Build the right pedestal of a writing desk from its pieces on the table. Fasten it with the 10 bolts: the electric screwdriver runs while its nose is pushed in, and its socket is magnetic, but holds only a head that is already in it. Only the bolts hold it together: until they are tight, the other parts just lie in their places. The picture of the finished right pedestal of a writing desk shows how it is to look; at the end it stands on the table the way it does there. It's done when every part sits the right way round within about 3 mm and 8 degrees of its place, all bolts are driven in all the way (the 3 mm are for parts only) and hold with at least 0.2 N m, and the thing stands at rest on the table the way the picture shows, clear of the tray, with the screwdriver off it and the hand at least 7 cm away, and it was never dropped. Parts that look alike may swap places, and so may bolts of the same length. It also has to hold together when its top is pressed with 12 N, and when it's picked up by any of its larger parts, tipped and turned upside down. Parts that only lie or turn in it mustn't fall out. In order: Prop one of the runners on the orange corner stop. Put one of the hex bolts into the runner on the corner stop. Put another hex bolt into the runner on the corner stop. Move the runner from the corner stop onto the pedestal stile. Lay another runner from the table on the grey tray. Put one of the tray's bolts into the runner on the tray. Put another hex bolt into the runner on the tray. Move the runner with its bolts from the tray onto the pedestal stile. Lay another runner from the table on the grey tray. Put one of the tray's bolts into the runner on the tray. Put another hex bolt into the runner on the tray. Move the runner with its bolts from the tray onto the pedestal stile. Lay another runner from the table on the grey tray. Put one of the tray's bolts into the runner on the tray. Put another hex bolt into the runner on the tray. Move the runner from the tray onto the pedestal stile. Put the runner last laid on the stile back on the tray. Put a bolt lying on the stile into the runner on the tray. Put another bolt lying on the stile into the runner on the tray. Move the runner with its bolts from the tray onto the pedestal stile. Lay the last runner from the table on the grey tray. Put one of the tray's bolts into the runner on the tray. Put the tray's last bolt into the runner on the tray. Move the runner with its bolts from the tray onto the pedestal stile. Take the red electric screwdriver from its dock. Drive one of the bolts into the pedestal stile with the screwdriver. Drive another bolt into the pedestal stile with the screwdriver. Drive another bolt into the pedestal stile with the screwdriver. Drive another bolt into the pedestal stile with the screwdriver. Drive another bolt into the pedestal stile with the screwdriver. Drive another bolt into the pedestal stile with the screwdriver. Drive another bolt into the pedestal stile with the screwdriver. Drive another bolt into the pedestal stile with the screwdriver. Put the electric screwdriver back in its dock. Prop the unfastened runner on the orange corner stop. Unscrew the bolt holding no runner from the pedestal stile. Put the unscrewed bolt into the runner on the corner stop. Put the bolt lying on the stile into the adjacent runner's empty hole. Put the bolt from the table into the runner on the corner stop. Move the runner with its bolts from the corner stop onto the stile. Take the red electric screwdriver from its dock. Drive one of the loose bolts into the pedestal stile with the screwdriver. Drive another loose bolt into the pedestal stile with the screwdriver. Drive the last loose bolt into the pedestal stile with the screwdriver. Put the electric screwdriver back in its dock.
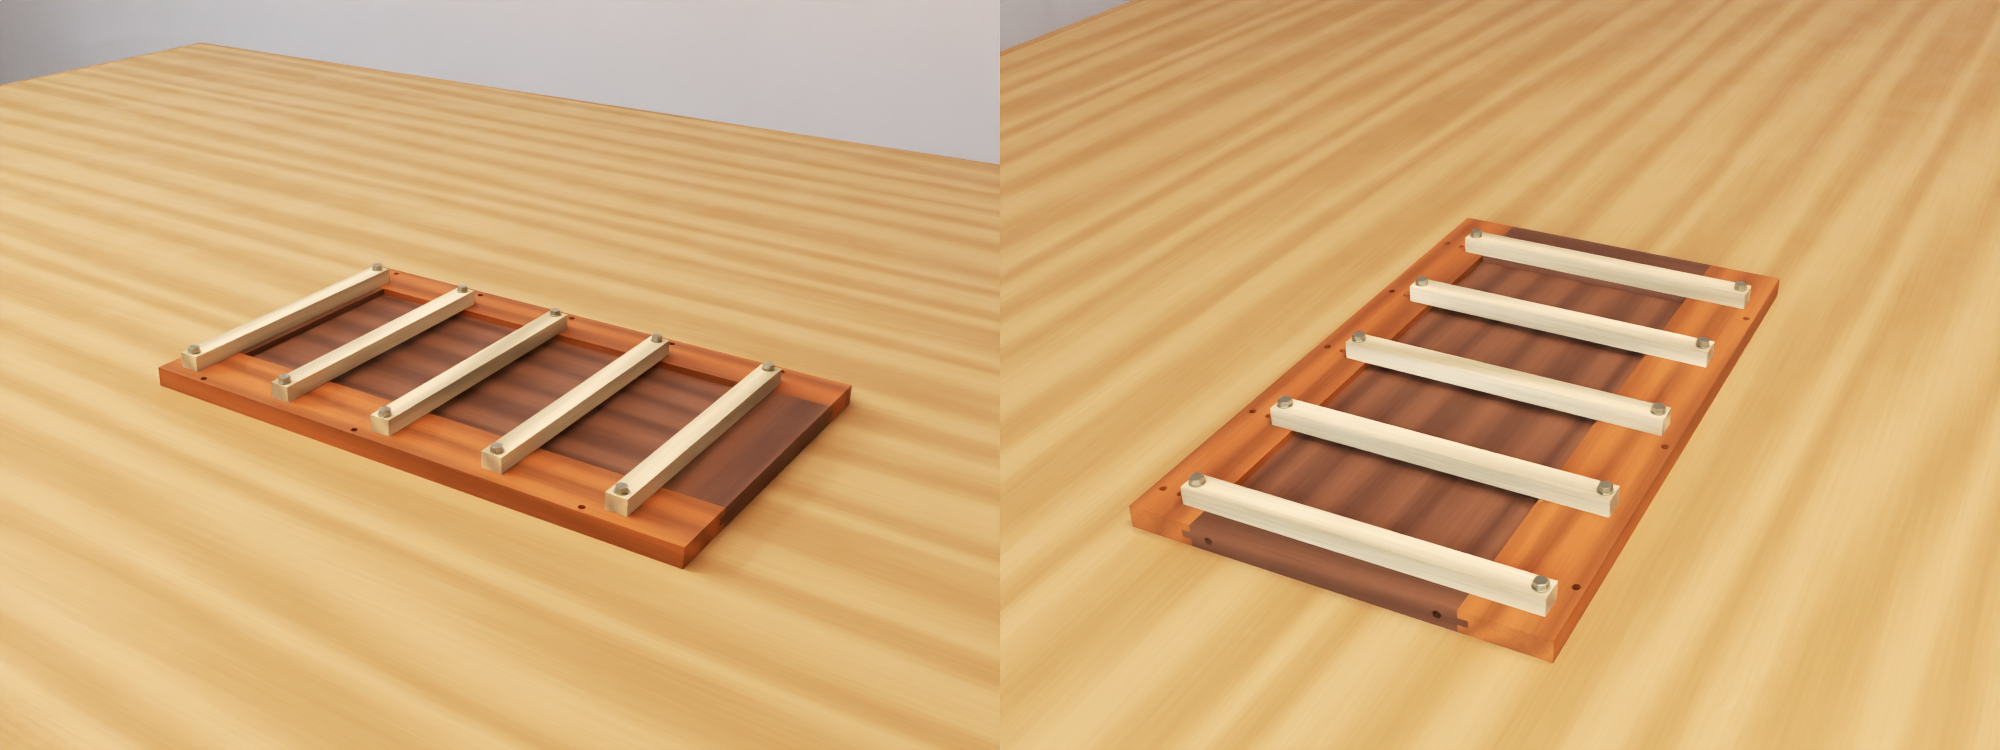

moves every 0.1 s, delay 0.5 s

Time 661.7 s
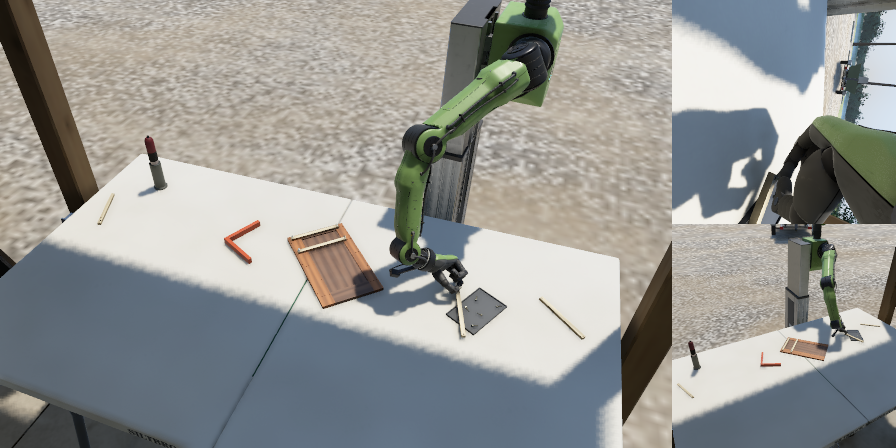C540 R591791524563558449553515583000t518539606i520551608m507544568r490541560e559692558

hold
R500500501
hold
hold
hold
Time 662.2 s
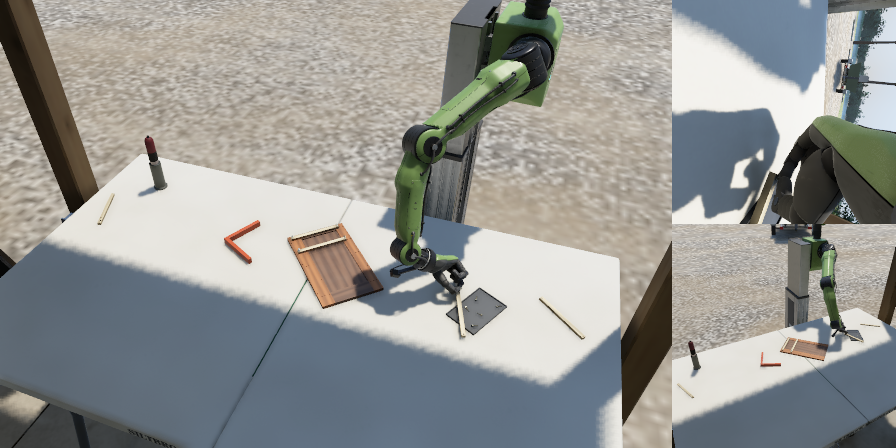C540 R591791523563558449553516583000t518539606i520551608m507544568r490541560e559692558

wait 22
R500499500500500499500
R500499500500501497500
R500500500500502495500
R499501501499503494500
R499501501499503493500
R499500500499503493500
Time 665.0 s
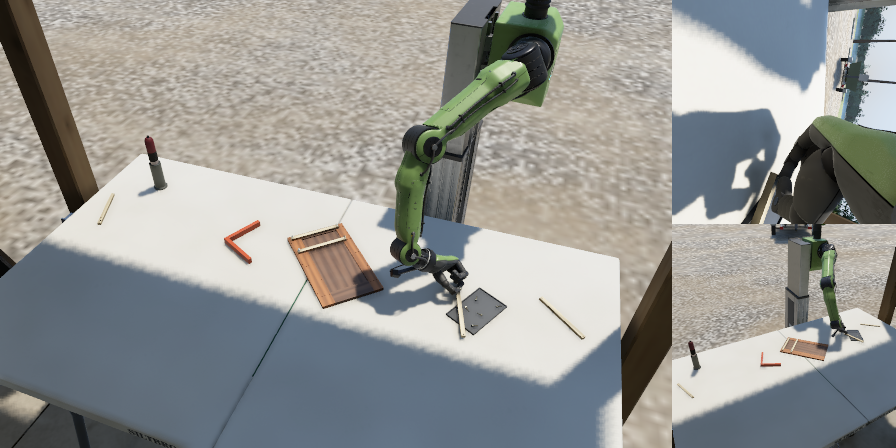C540 R591791523563558449554515583000t518539606i520551608m507544568r490541560e559692558

R499500500499503493500
R500501500499504493500
R500501500499504493500
R499500500499504493500
